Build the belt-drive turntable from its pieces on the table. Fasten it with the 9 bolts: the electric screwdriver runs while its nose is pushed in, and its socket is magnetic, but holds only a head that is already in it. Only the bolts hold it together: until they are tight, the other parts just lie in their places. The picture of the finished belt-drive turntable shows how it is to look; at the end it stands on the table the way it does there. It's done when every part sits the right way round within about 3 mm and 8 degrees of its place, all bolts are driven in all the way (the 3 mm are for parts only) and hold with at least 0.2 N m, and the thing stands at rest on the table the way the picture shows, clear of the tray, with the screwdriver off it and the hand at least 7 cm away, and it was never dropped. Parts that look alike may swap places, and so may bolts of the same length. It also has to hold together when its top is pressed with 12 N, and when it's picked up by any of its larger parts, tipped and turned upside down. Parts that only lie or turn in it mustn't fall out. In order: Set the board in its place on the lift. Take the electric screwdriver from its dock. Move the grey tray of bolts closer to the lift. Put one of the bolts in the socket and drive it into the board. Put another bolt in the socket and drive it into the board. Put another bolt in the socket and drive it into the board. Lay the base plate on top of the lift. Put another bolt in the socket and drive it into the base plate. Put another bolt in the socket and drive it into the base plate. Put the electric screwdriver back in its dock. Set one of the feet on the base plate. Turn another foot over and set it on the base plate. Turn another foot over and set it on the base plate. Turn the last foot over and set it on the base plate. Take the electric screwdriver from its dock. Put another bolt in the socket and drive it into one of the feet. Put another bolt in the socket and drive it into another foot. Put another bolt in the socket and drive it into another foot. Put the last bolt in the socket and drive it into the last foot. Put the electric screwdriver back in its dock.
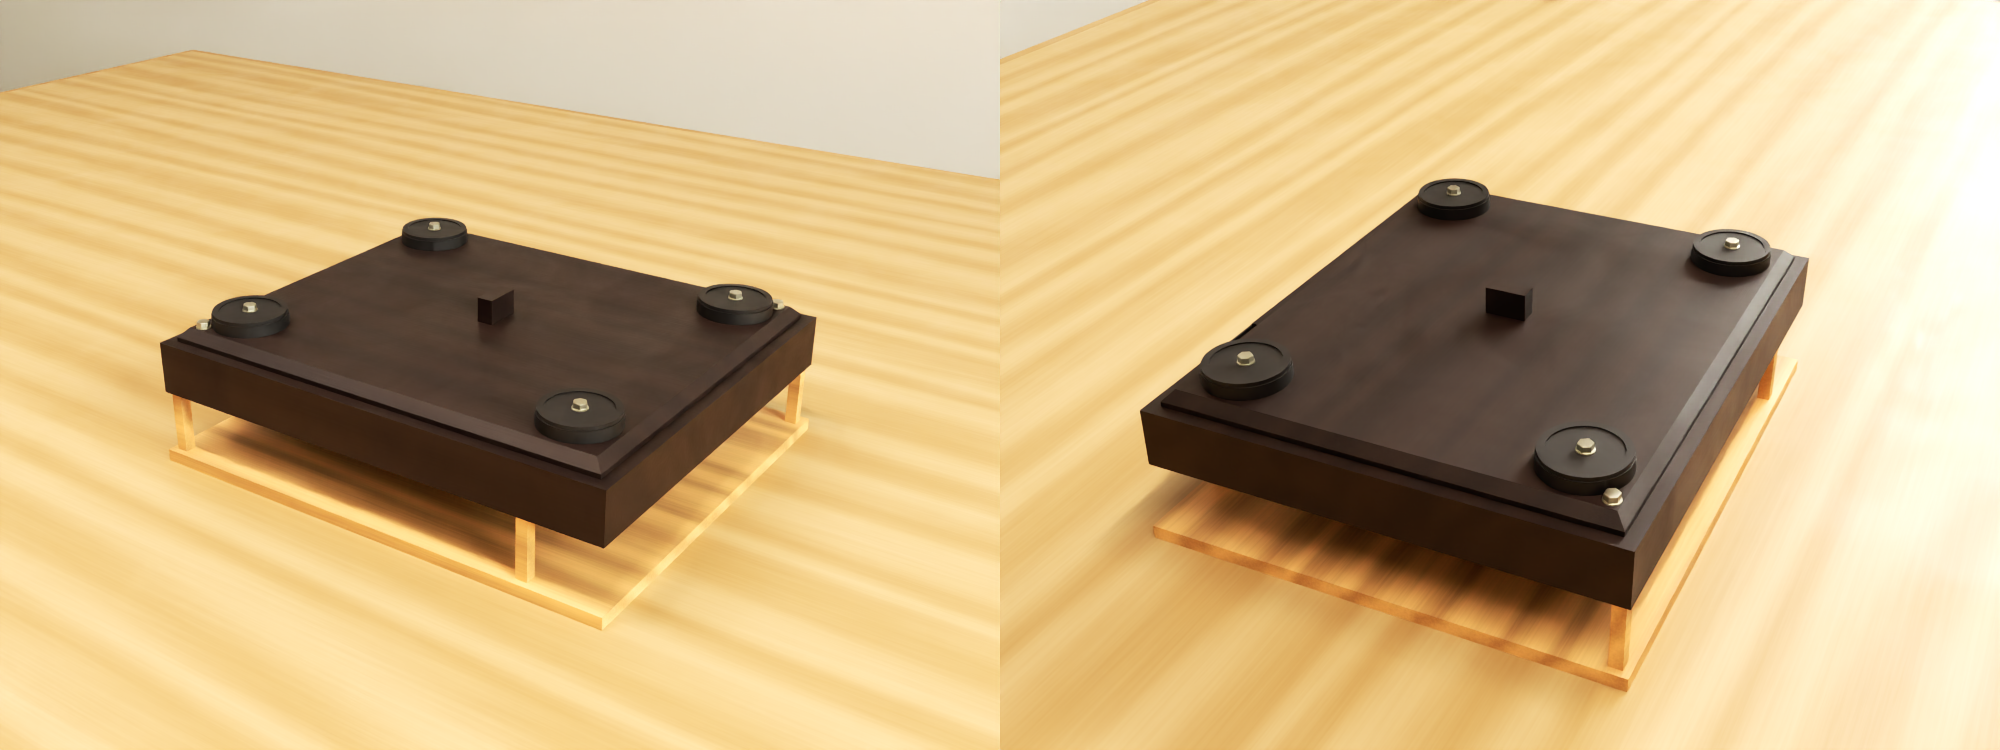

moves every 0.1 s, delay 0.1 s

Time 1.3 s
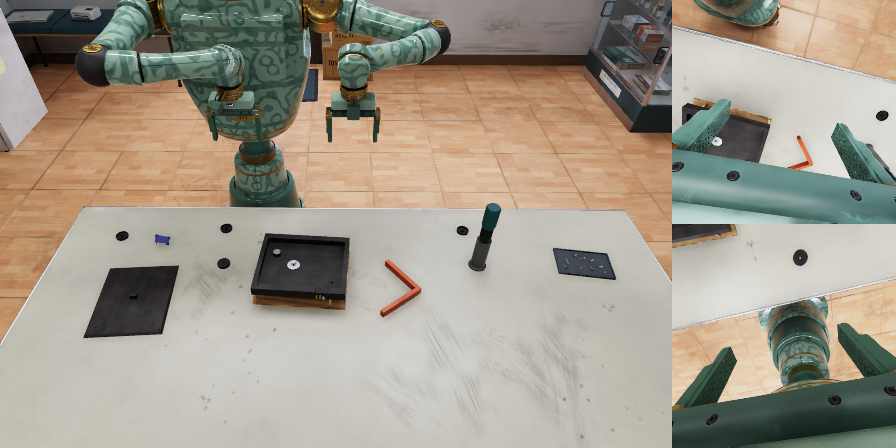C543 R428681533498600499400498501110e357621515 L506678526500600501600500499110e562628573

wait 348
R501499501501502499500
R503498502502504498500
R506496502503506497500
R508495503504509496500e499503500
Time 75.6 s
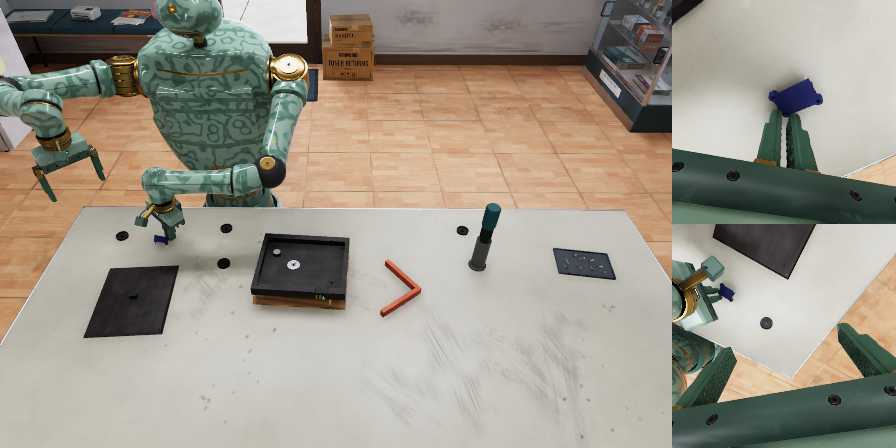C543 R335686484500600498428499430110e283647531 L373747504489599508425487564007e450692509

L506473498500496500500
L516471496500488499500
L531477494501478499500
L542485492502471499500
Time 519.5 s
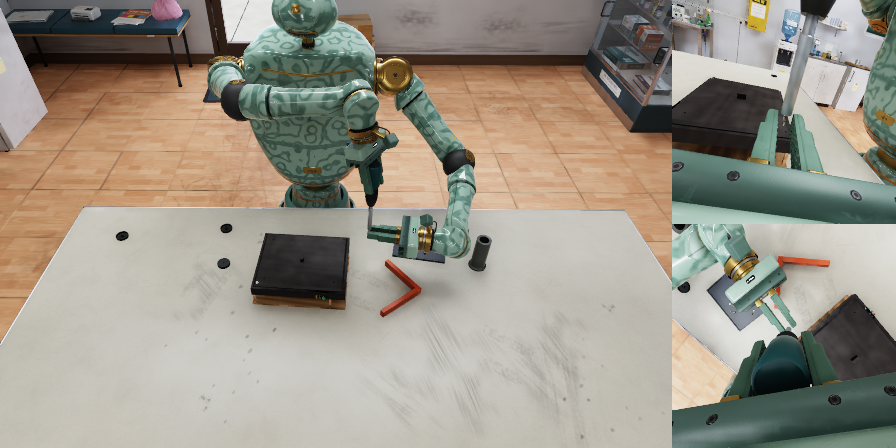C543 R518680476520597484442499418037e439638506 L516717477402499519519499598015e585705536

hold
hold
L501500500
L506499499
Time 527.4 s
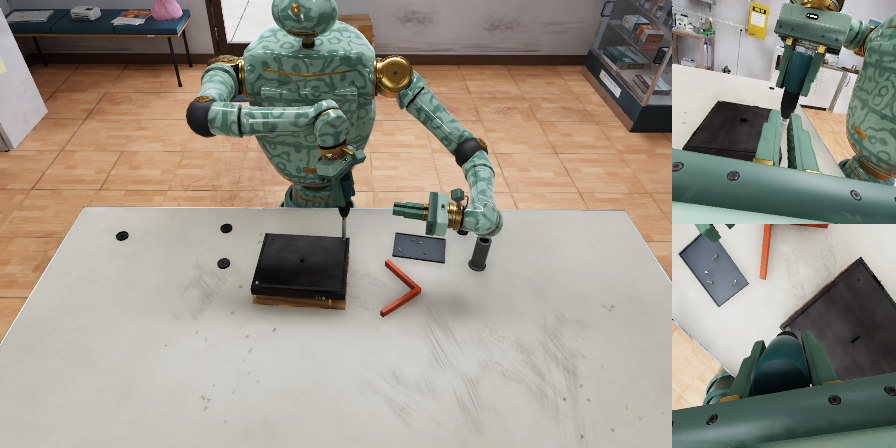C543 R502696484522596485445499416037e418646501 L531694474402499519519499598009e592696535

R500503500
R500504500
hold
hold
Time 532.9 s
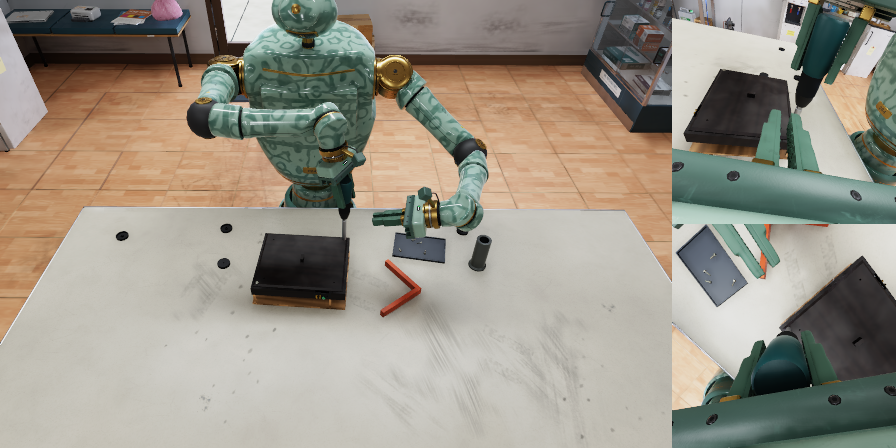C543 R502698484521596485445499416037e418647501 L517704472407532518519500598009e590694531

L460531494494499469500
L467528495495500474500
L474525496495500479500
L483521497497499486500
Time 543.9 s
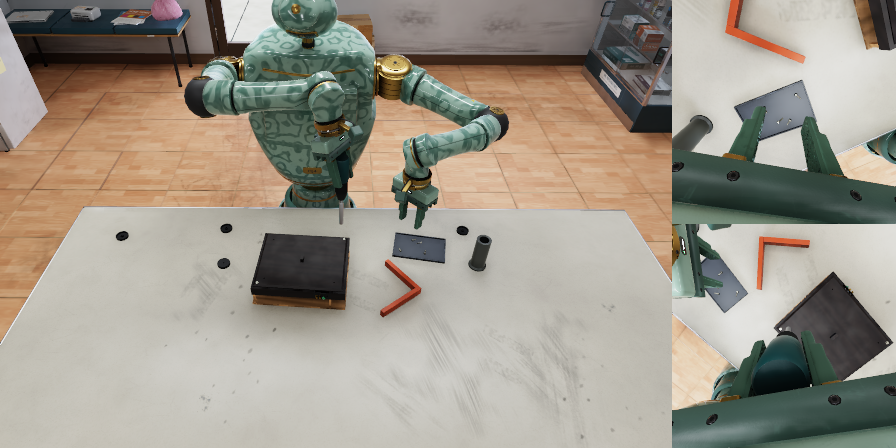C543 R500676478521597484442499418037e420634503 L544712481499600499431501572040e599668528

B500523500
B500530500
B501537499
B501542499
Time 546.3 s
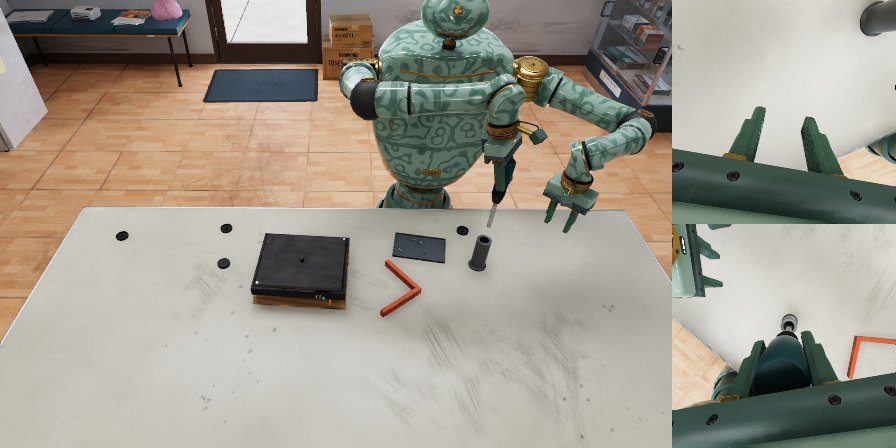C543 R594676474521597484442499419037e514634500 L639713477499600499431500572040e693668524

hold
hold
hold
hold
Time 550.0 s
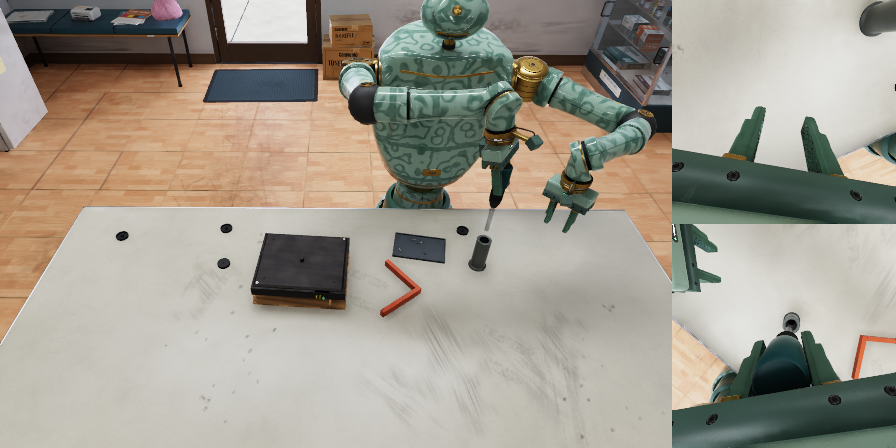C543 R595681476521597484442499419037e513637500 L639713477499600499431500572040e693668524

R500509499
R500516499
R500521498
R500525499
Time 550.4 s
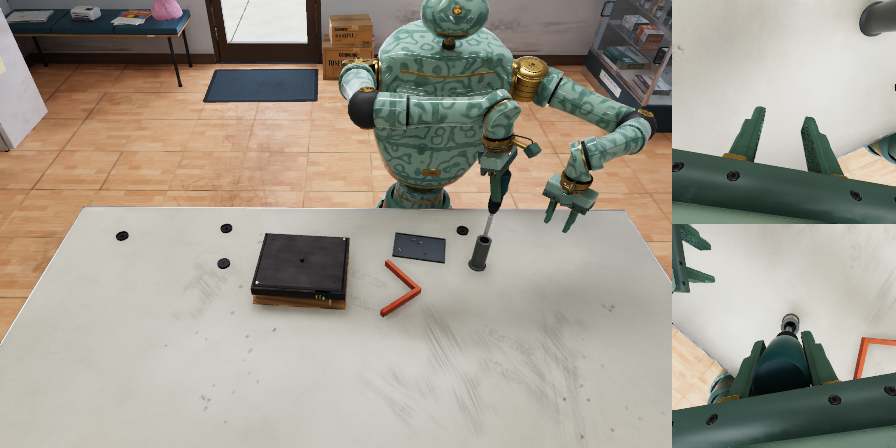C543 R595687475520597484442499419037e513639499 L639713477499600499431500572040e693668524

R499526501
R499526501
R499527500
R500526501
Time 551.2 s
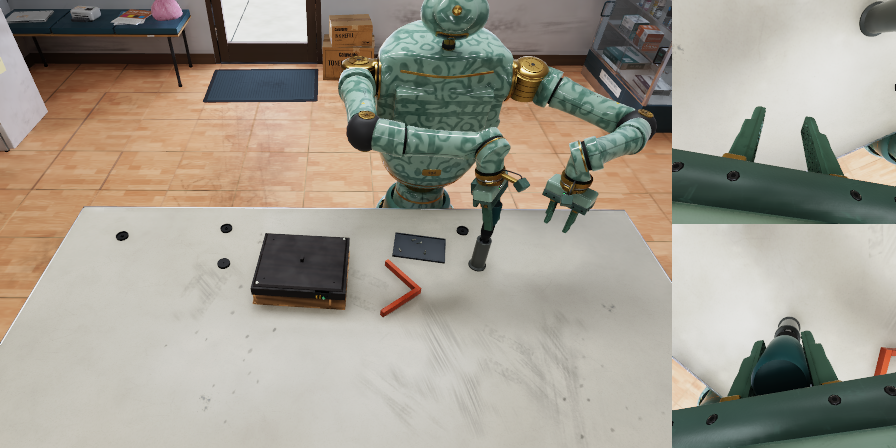C543 R595709475521597484442499419037e513654497 L639713477499600499431500572040e693668524

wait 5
R499499501
R499500500
R500502500
R500503501
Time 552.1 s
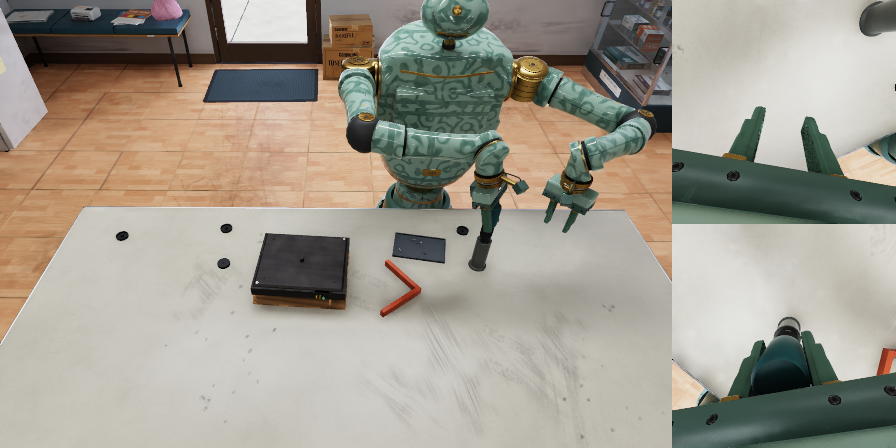C543 R595711475521597484442499419037e512655497 L639713477499600499431500572040e693668524

R500503502
R500503501
R500503501
R500499501
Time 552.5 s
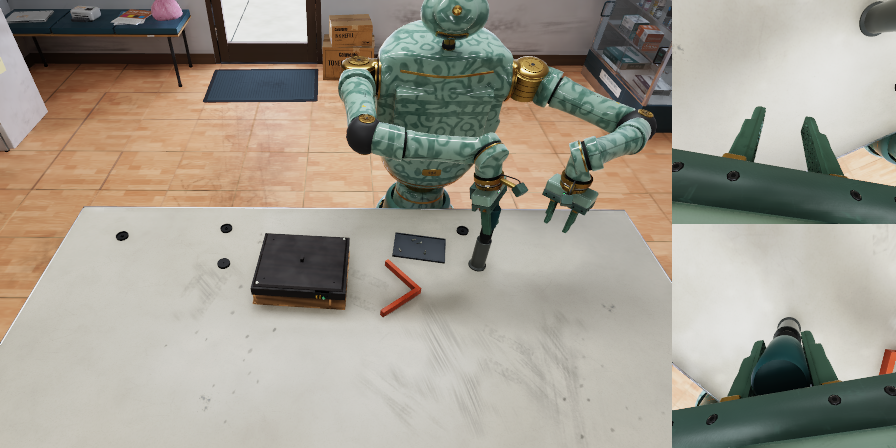C543 R595712475521597484442499419037e513656497 L639713477499600499431500572040e693668524

hold
hold
hold
hold
hold
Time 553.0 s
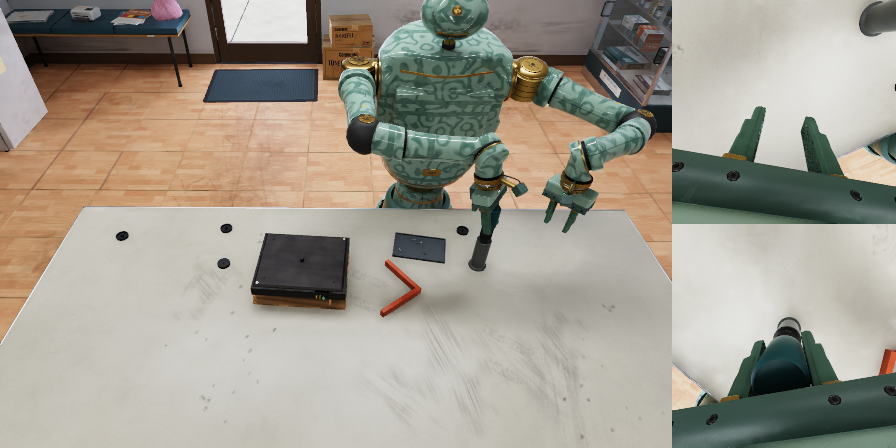C543 R595712475520597484442499419037e513656497 L639713477499600499431500572040e693668524

hold
hold
R500499500500500500523
hold
hold
R500500501
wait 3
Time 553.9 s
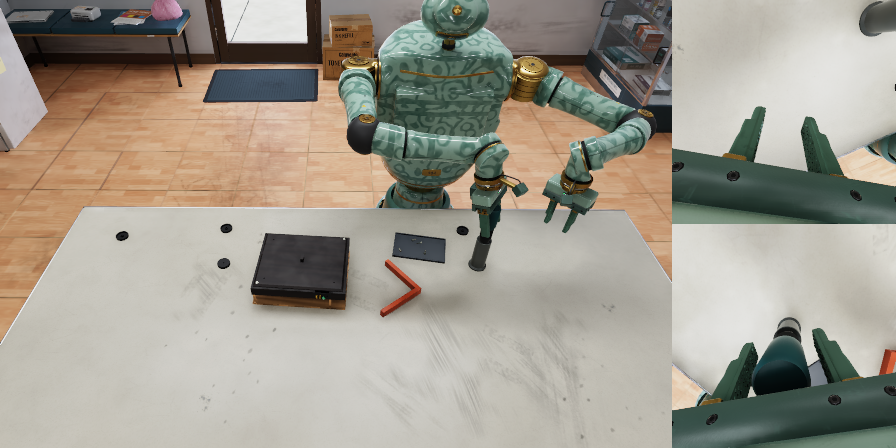C543 R595712475520597484442499419060e513656497 L639713477499600499431500572040e693668524

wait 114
R499494500
R500488500
R500479501
R501471501
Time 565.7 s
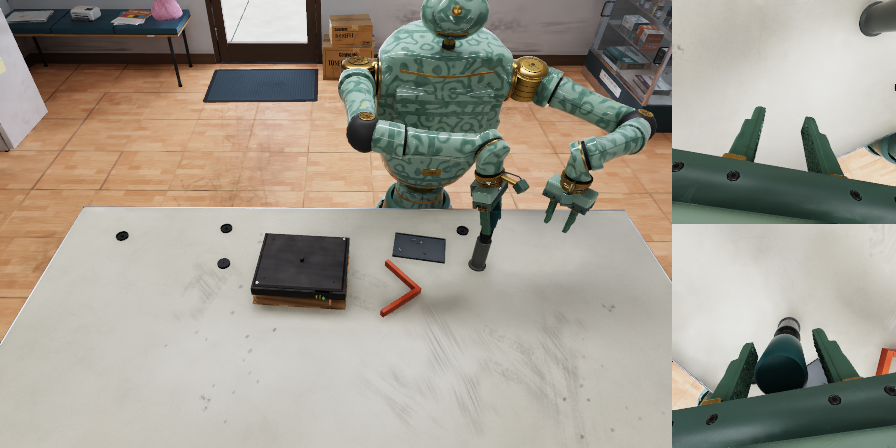C543 R595709475520597484442499419060e513654497 L639713477499600499431500572040e693668524

R501465501
R499463500
R487471500
R471484501501499501500
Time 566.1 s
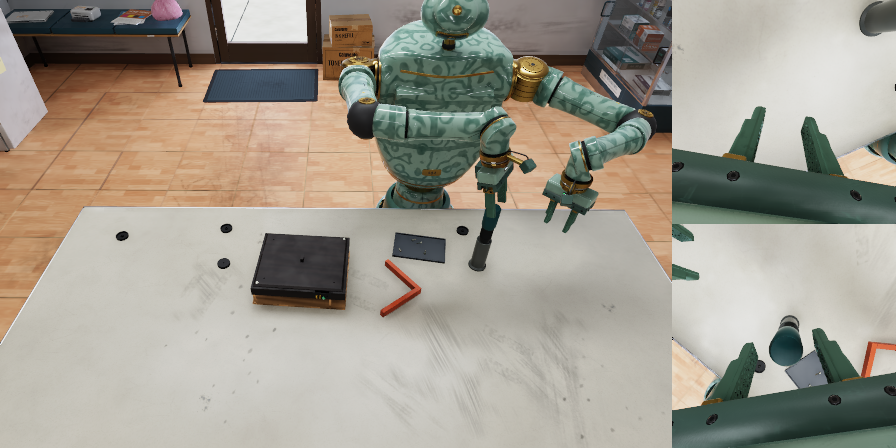C543 R594694475521596484442499419060e513645498 L639713477499600499431500572040e693668524

R458497501501499502500
R452505501501500502500
R450510501502500502500
R448513501502499502503
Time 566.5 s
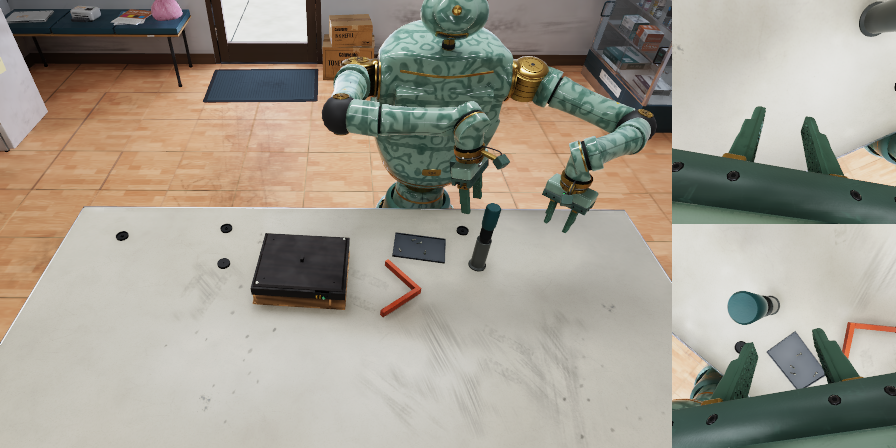C543 R576693475519597485442498418060e498643499 L639713477499600499431500572040e693668524

R448513500501499502500
R446513500501499503495
R448512500502499503500
R449512501
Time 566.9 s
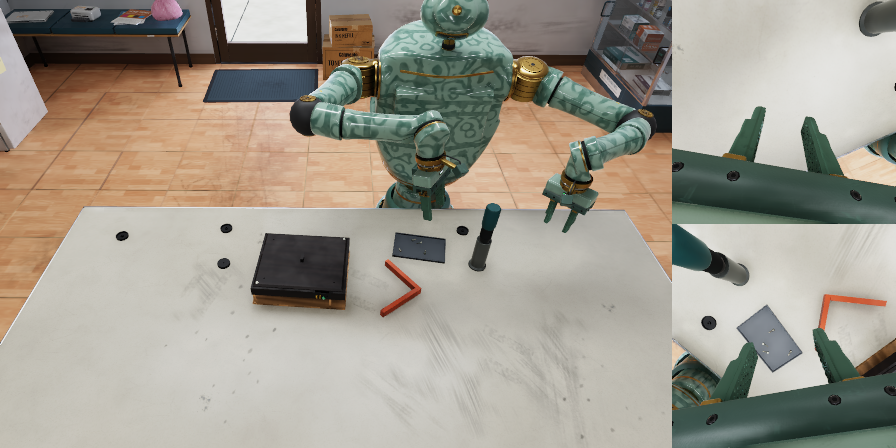C543 R553698475516598487444498417058e479647505 L639713477499600499431500572040e693668524

R450512501502500502500
R449512500502500503500
R448511500501499503500
R448510501501499502500
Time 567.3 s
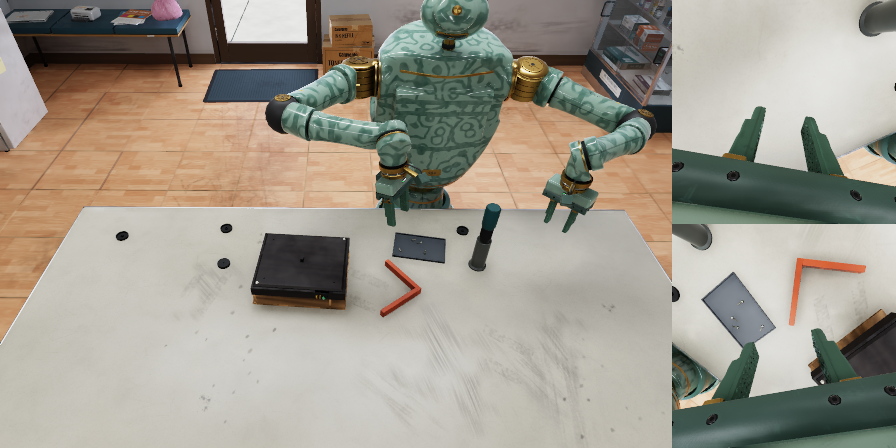C543 R531703475514598489444499417058e463652514 L639713477499600499431500572040e693668524

R449509502501500502503
R449509502501500503500
R449510502502499503497
R449511501
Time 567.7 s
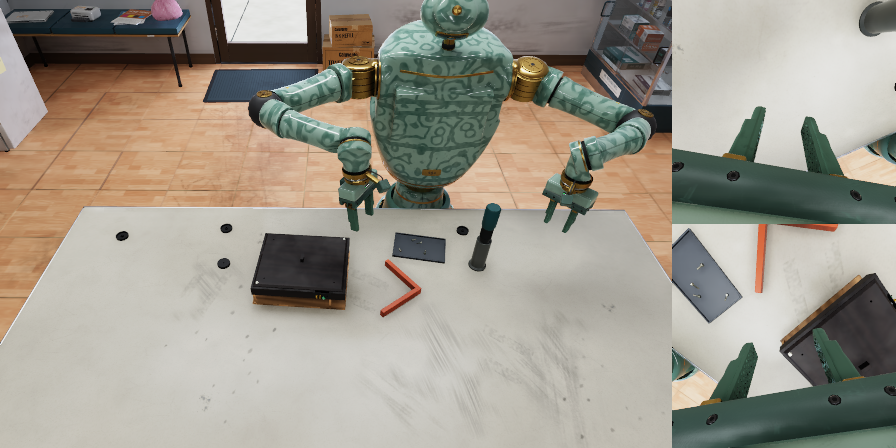C543 R509708476511599491445498416061e450655526 L639713477499600499431500572040e693668524

R450511501501500502500
R449510501501500503500
R450510500501499503500
R450511500501499502500
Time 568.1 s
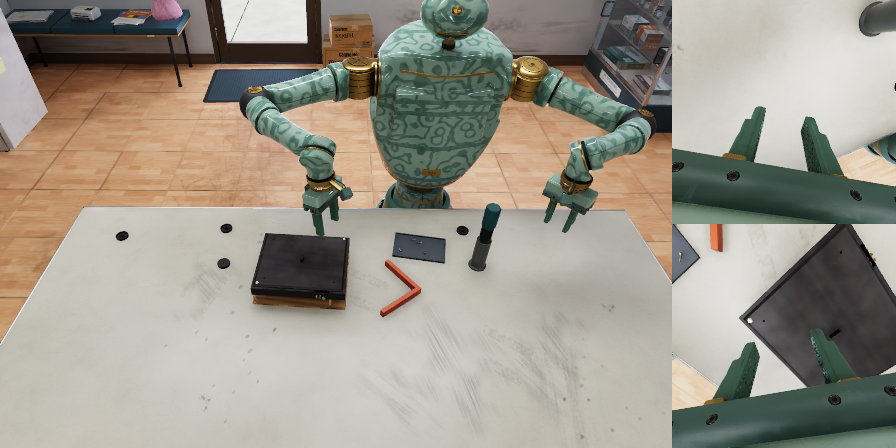C543 R487713476509599493446499416057e443658538 L639713477499600499431500572040e693668524

R451511501501500502500
R450510501501500502503
R449509501501500502500
R450509500501500502497
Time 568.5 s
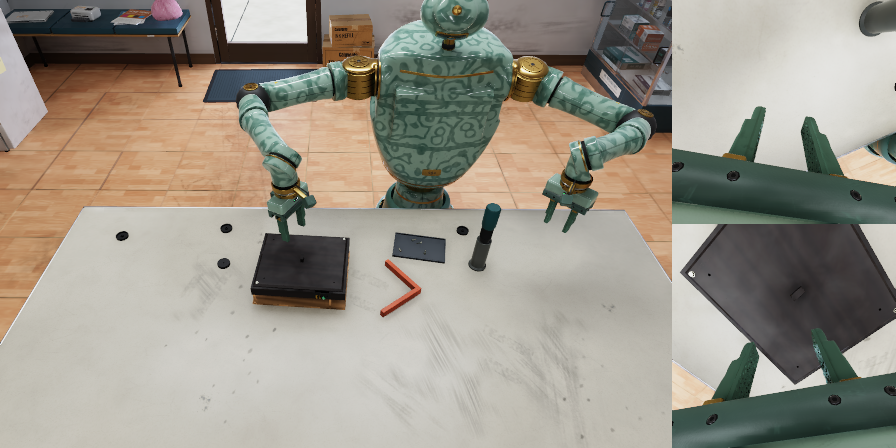C543 R465717477507600495447499415060e439660546 L639713477499600499431500572040e693668524

R450510500501499503500
R450510501501499503500
R449510501
R448511500501500502500
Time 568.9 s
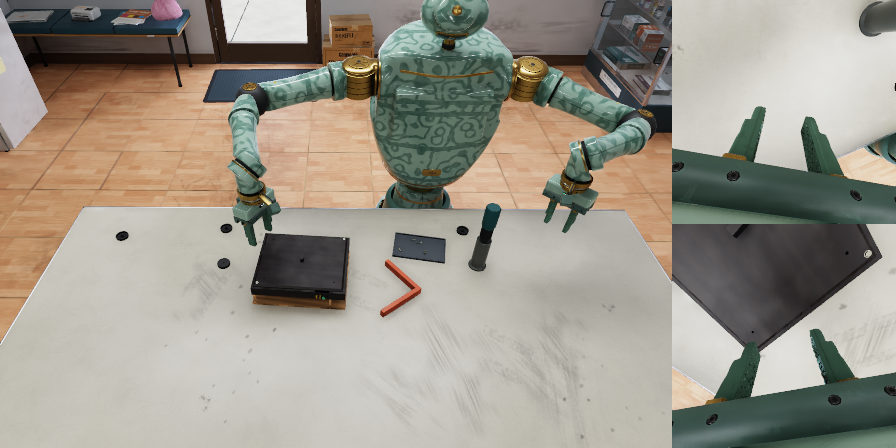C543 R442722477504600497448499415055e438661549 L639713477499600499431500572040e693668524

R449511500501499503500
R452511501501499503503
R462517501
R475525500500500502496
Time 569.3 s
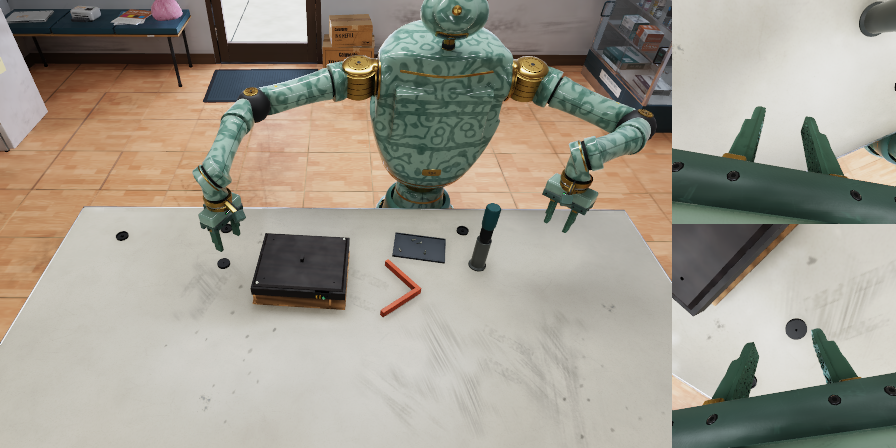C543 R421727478502600499448500414058e439663547 L639713477499600499431501572040e693668524

R487524499e504505492
R496518499
R500508500
R501503500
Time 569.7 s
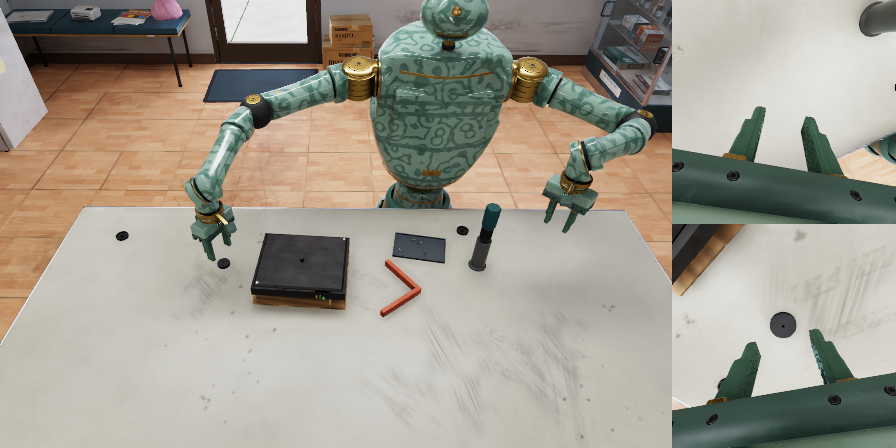C543 R416737478501600499449500414054e440666543 L639713477499600499431500572040e693668524

hold
hold
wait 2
R500499501
hold
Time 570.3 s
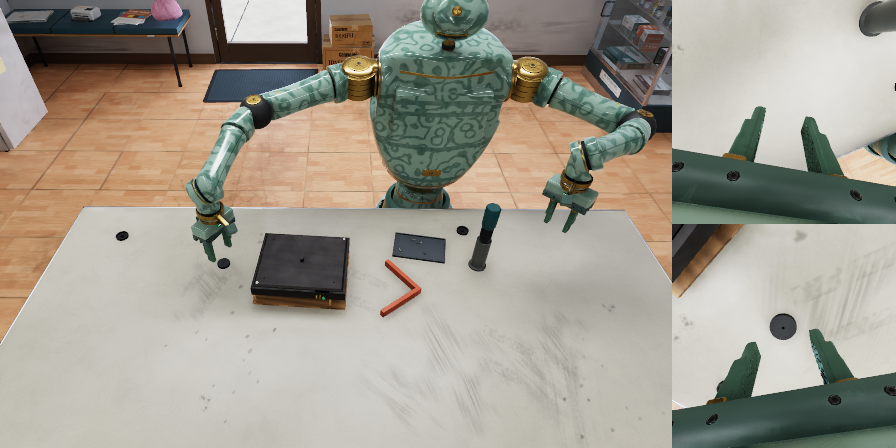C543 R416737478500600499448499414054e441666543 L639713477499600499431500572040e693668524

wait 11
R500500500500500500503
R501503500
R501508501500500500491
R501515501
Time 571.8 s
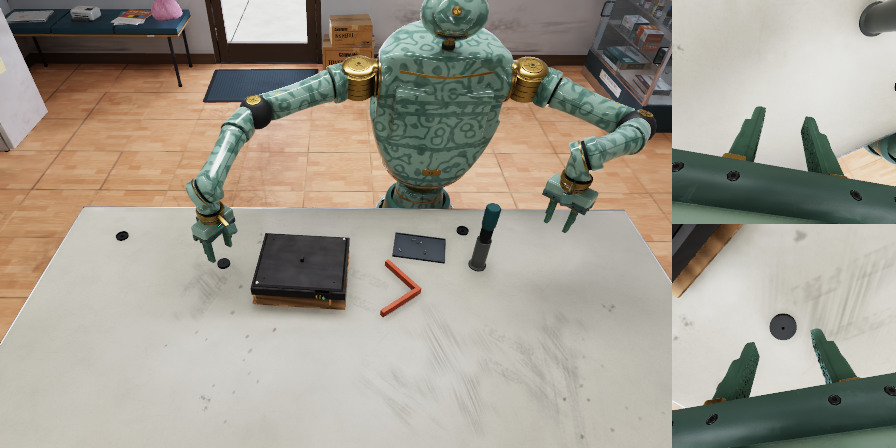C543 R416737478500600499448499414057e441667543 L639713477499600499431500572040e693668524

R500518501
R500517501
R500514501
R500510500
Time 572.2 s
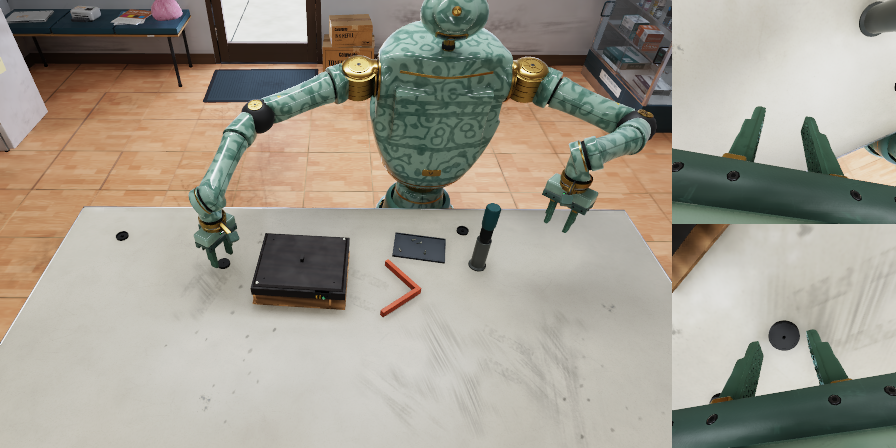C543 R416745478500600499448499414048e442670542 L639713477499600499431500572040e693668524

R501506500500500500503
R501503500
R500501500499500500496
hold
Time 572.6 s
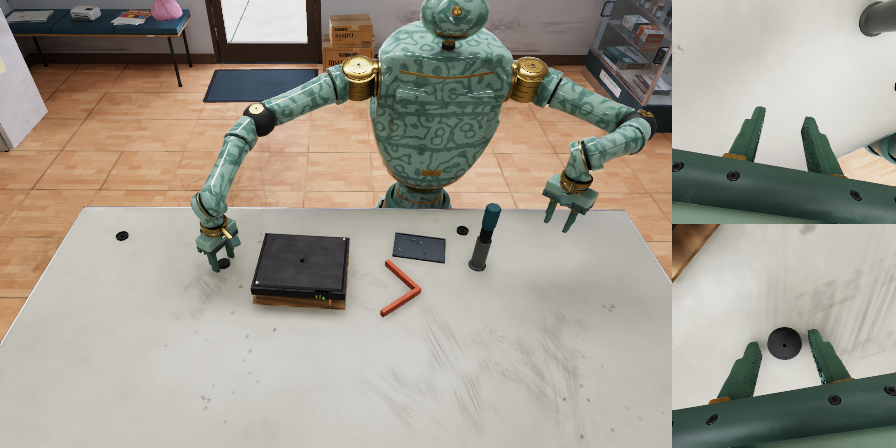C543 R416748478500600499448500414051e442671541 L639713477499600499431500572040e693668524

R500499501500500500500
hold
hold
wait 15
R500499501500500500493
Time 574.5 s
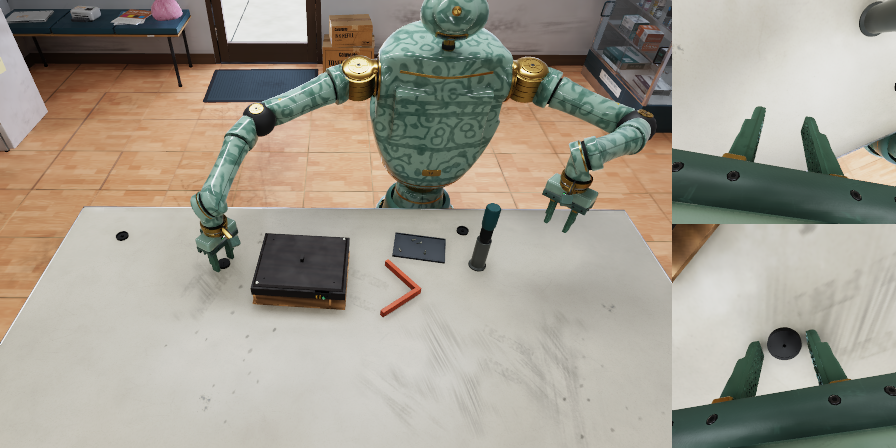C543 R416748478500600499448499414047e442671541 L639713477499600499431500572040e693668524

hold
R500500500500500500493
R500500500
R500499500500500500493
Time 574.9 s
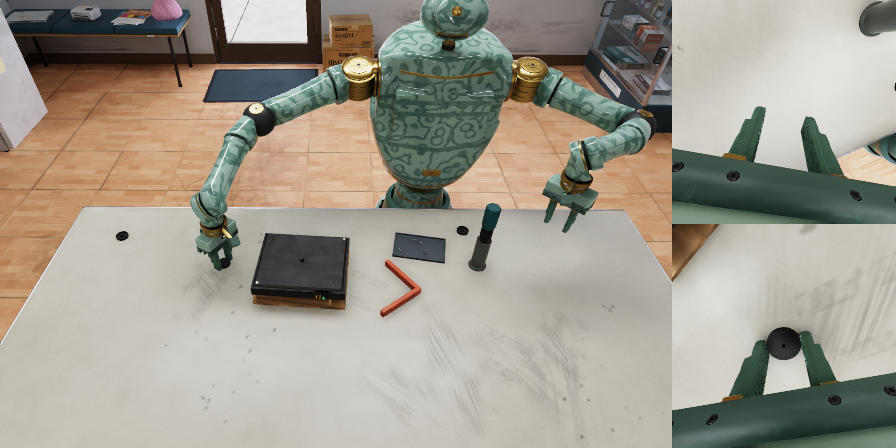C543 R416748478500600499448499414035e442671541 L639713477499600499431500572040e693668524

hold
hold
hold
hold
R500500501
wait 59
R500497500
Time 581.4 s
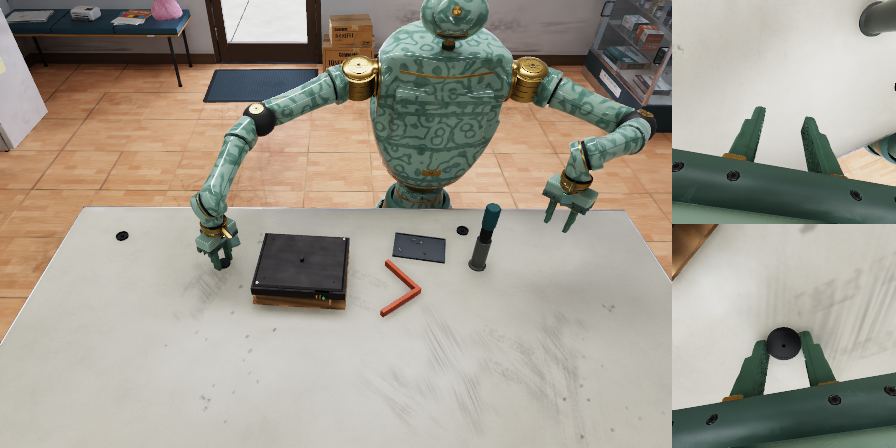C543 R416748478500600499448499414035e442671541 L639713477499600499431500572040e693668524

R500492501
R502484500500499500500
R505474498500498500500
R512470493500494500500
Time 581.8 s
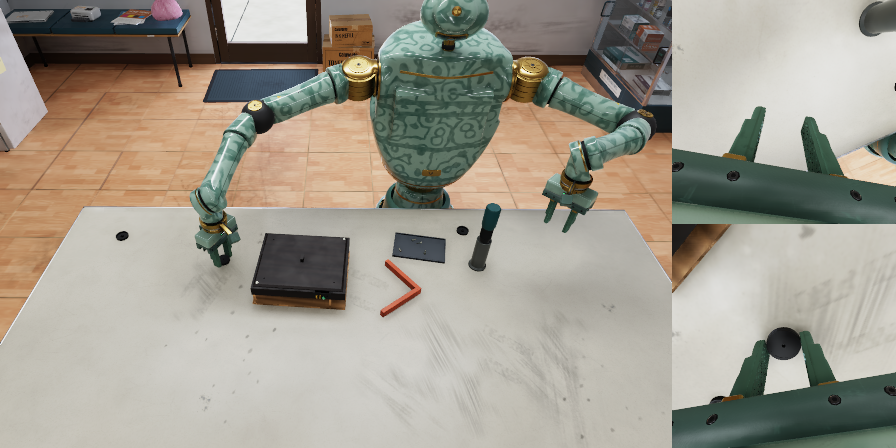C543 R417743478500600499449499414035e441670542 L639713477499600499431500572040e693668524

R525473484500487500504
R535477477500483500500
R539480474500481500500
R540481473500481500500
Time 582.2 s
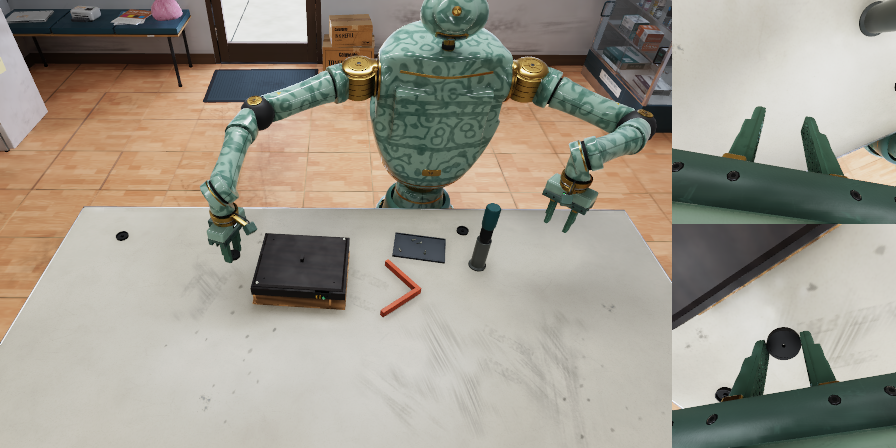C543 R428732470500600498467499405035e442666540 L639713477499600499431500572040e693668524

R540481474500481500500
R540480474500480500500e516492476
R540480475500480500500
R537485478500483500500
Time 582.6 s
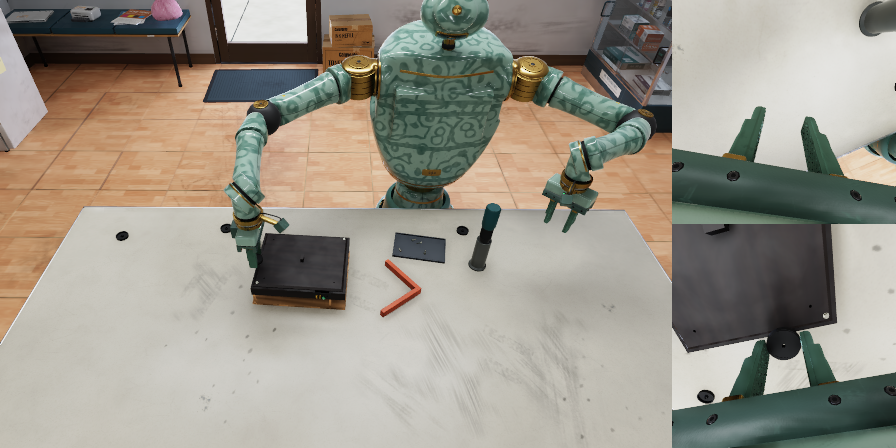C543 R445723458501600499497499400035e447664531 L639712477499600499431501572040e693668524

R529499482500486500500
R519509487500491499500
R508512495500496499500
R501509500
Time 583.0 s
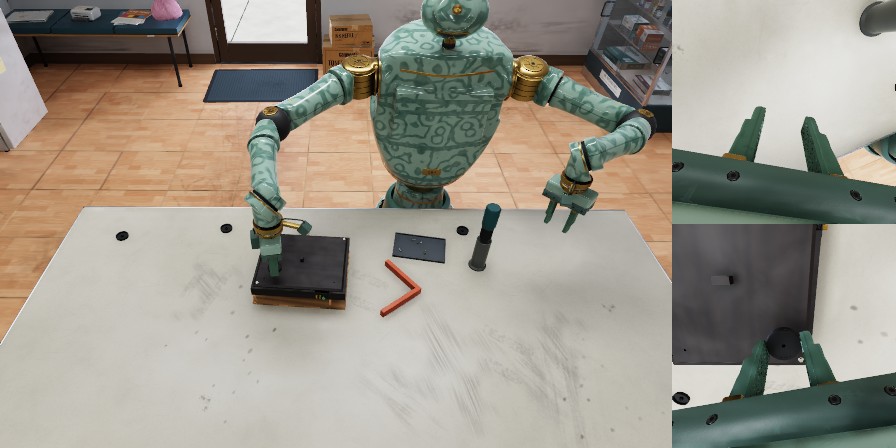C543 R456724451501600500515499401035e454664523 L639713477499600499431500572040e693668524

hold
R500501501
hold
hold
hold
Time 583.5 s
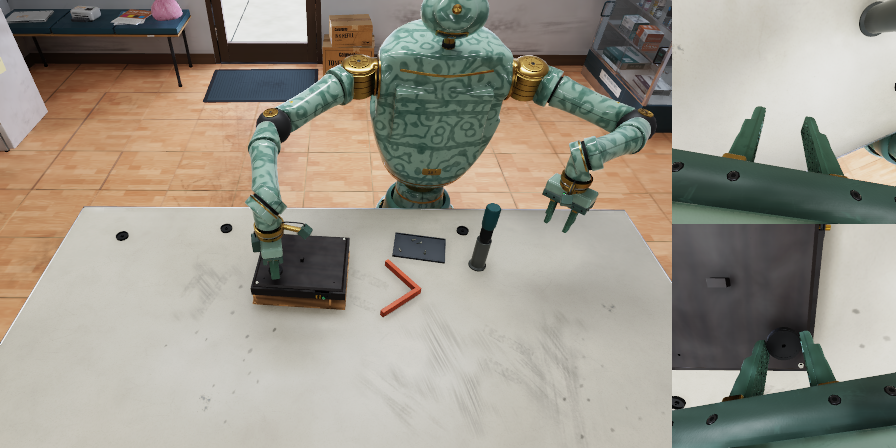C543 R456726451502600499515499401035e455665522 L639713477499600499431500572040e693668524

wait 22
R496501500
R491503499
R485504498
R482505498
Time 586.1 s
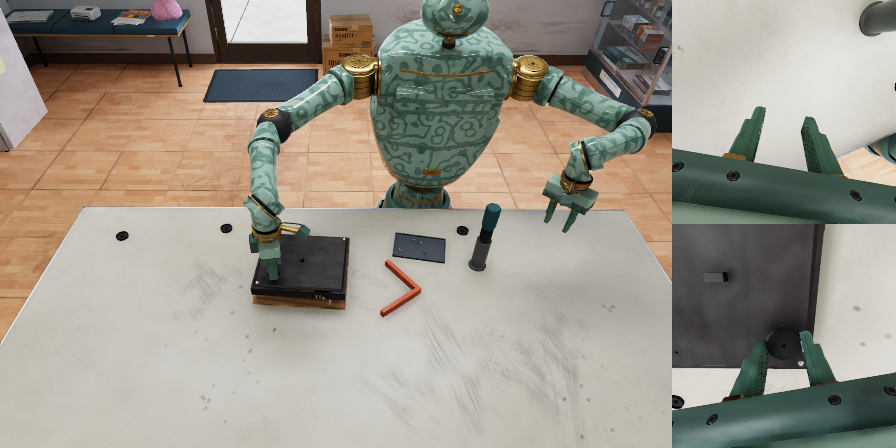C543 R454727450502600499515499401035e455666522 L639713477499600499431500572040e693668524

R486507499
R493507500
R498504501
hold
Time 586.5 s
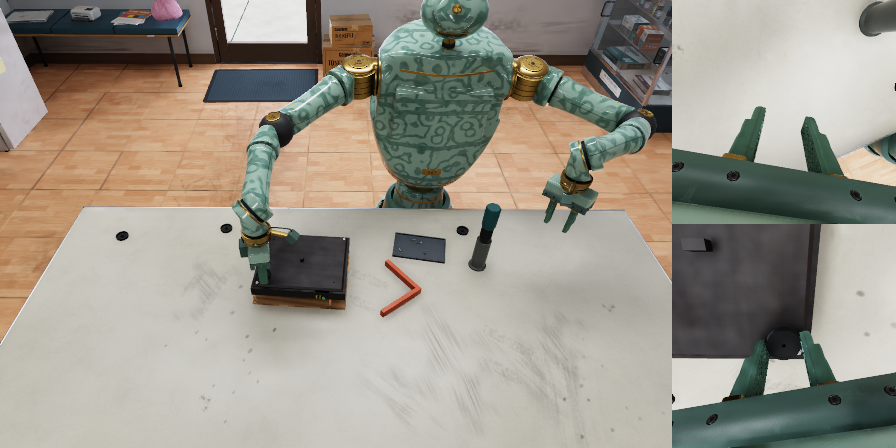C543 R449730450502600499515499401035e456667521 L639713477499600499431500572040e693668524

hold
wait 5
R499502500
R499504500
R500505500
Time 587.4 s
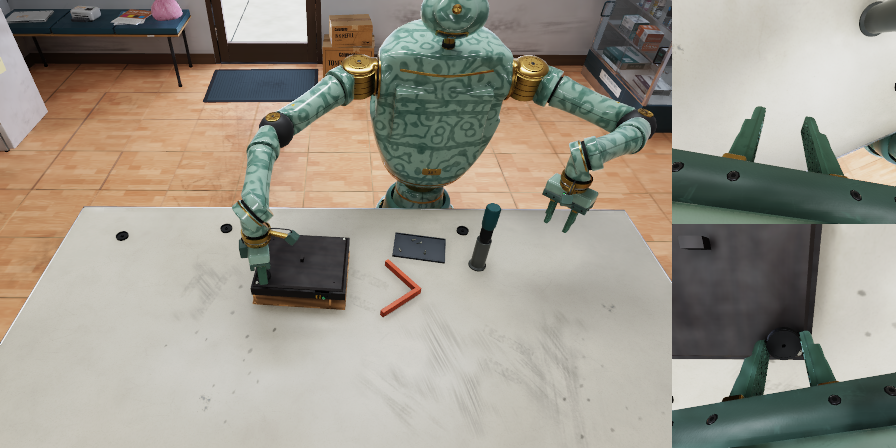C543 R448730450502600499515499401035e456668521 L639713477499600499431500572040e693668524

R500504500
R500499501
hold
hold
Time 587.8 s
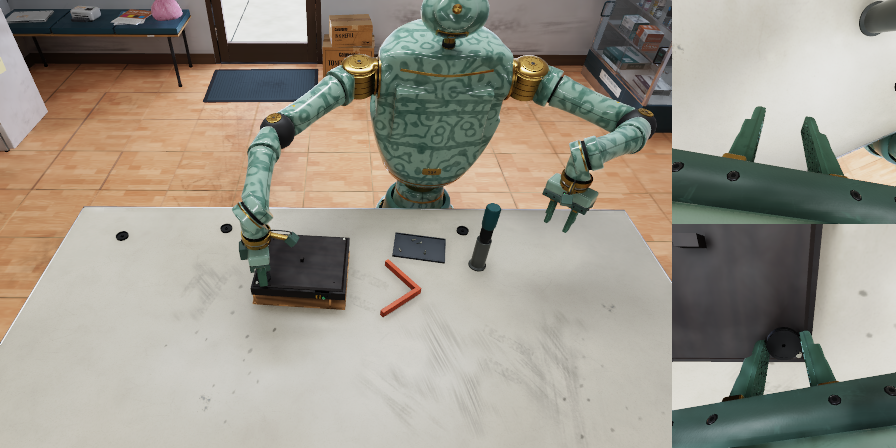C543 R448731450502600499515499401035e457668521 L639713477499600499431500572040e693668524

hold
hold
R500500500
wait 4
R500499500500500500514
R500499500500500500510
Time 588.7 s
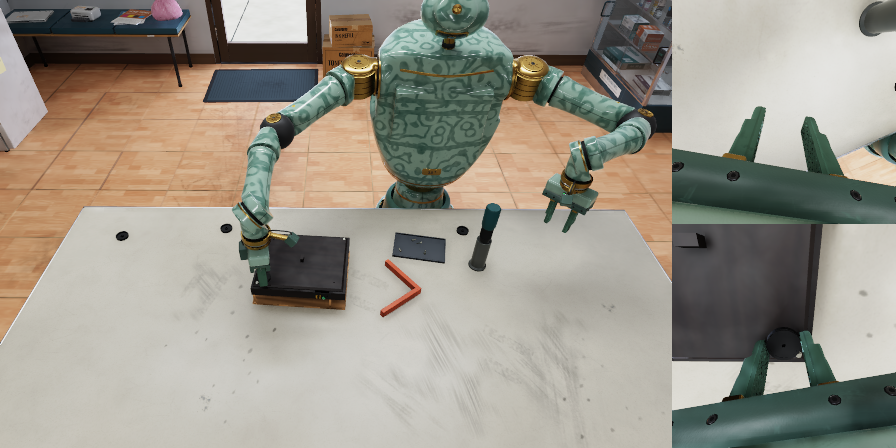C543 R448731450502600499515499401035e457668521 L639713477499600499431500572040e693668524

hold
hold
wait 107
R500498501 L500498501
R500493501 L500494501
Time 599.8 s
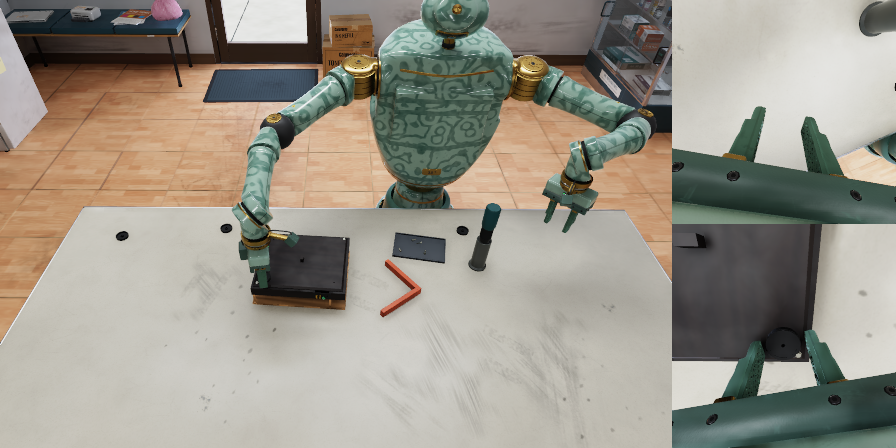C543 R448731450502600499515499401045e457668521 L639713477499600499431500572040e693668524

R502486503 L501487501
R507479506 L502477501
R515478513500501500505 L502468501
R527485523500503500500 L502461502
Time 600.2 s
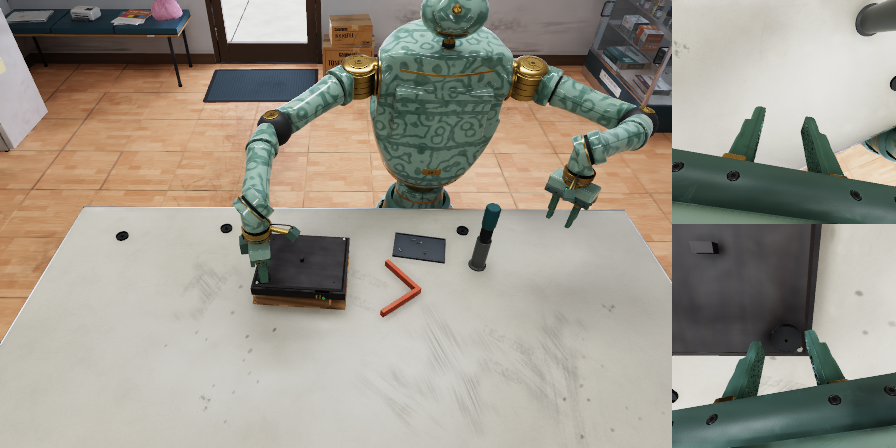C543 R450726451501600499515499401045e454666523 L639707477499600498431501572040e694665524

R535493531500503500500 L502459502
R538498535501503500500 L501463501
R538499535501503499500 L500471501
R538499534501503499500 L500481500
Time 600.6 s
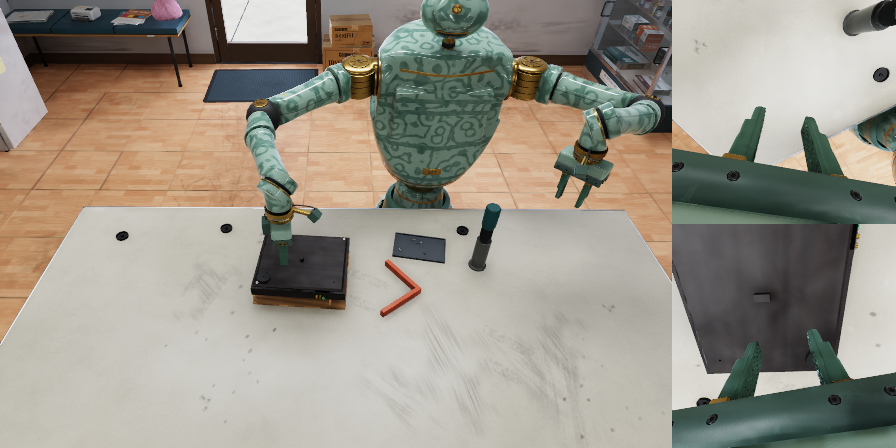C543 R463722462500600498511498401050e446664532 L640690478499600498431501572040e693656523

R537499534501503499500 L501490500
R537498533501503499500 L501496501
R539498534501503499505 L500499501
R539498534501503499500
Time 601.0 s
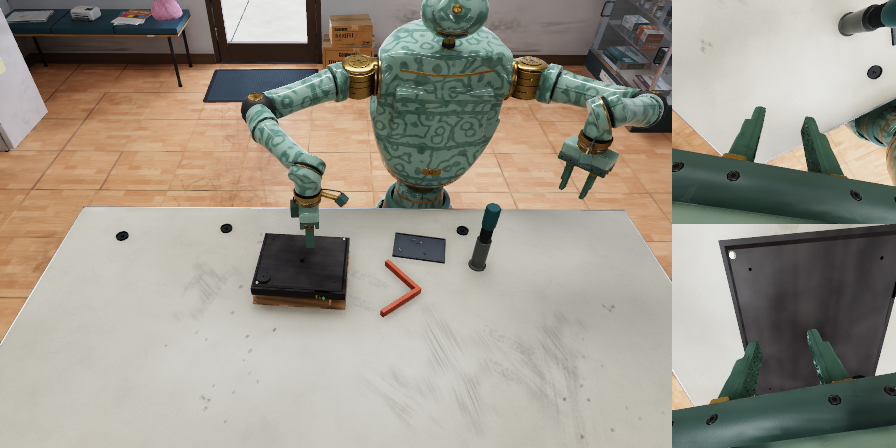C543 R479721477500600498507498400050e443662538 L640685478499600499431500572040e693653523

R538498534501504499500
R538498533501504499500e502495495
R536498531501503500500
R533499528501502500500
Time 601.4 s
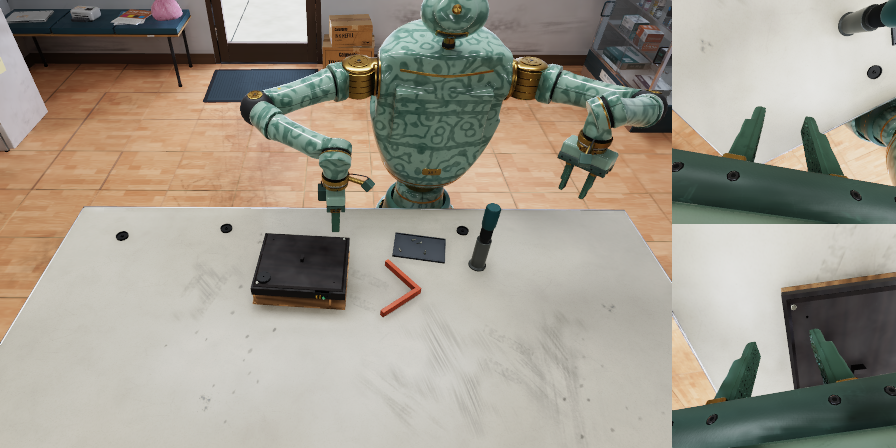C543 R496720491501600498501498400055e443661538 L640685478499600499431500572040e693653522

R528499523501502499503
R519500517
R511500510501501500496
R505500504
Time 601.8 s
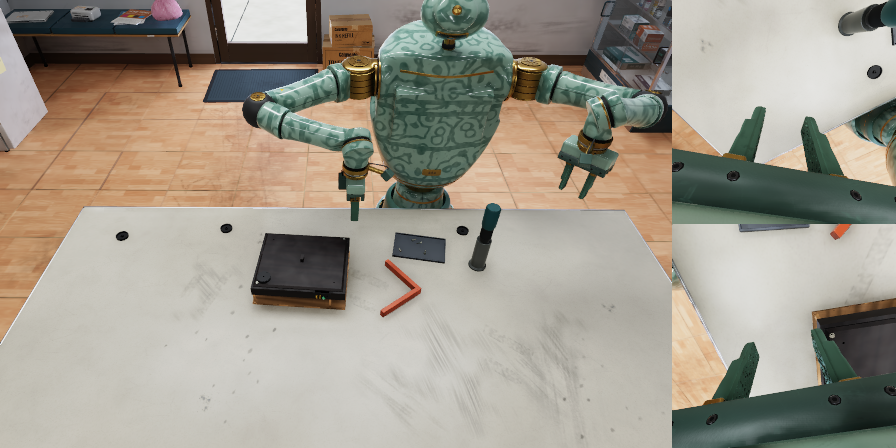C543 R508720501501600499498499400058e445661534 L640685478499600499431500572040e693653522

hold
hold
hold
hold
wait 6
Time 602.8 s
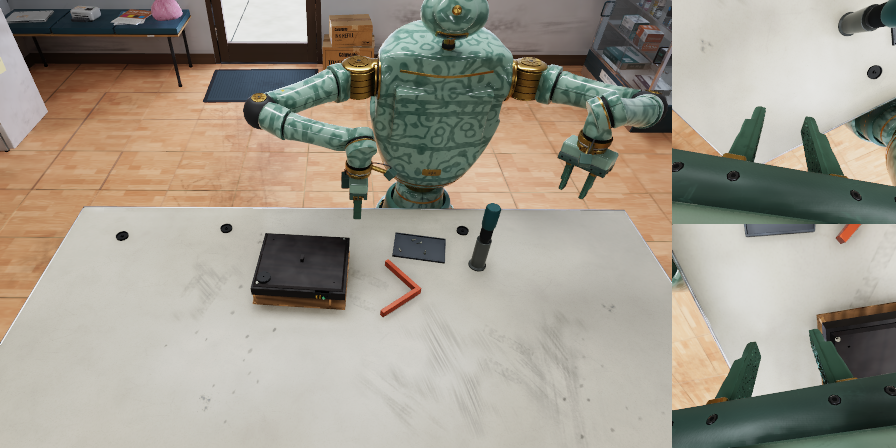C543 R509720502500600499498499400054e445661533 L640685478499600499431500572040e693653522

hold
B500496500
B499488500
B498480500
B497474499
